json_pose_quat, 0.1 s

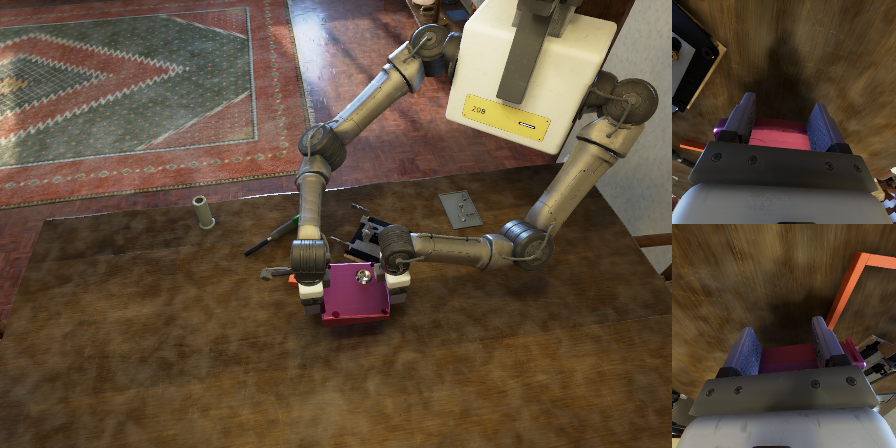R 639 -237 110, 2 -3 -100, -77 -64 0, 64. L 503 -73 104, -3 4 -100, 76 65 0, 64. Base. Camera 1090 127 1095, -54 -34 -77, -52 86 -1
{"right": {"position": [0.639, -0.237, 0.110], "rotation": [0.008, 0.906, -0.422, 0.016], "gripper": 0.064}, "left": {"position": [0.503, -0.073, 0.104], "rotation": [0.025, -0.421, -0.907, -0.013], "gripper": 0.064}, "base": [0.000, 0.000, 0.000]}

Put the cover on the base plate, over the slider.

{"right": {"position": [0.635, -0.227, 0.109], "rotation": [0.005, 0.910, -0.415, 0.010]}, "left": {"position": [0.508, -0.080, 0.110], "rotation": [0.011, -0.418, -0.908, -0.007]}, "base": [-0.006, -0.005, 0.004]}
